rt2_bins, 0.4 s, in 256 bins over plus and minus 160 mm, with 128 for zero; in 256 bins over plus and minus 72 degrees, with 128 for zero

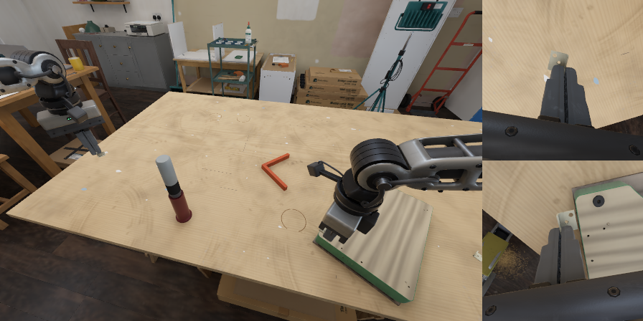R 333 -176 107, 0 0 -100, 78 -63 0, 0. L 497 437 180, 0 0 -100, -68 73 0, 1. Base. Head 4 42. Camera 123 6 500, 74 5 -67, 7 -100 0

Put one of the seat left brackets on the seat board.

0 127 78 119 129 129 127 255 128 128 128 128 128 128 255 128 128 128 128 128
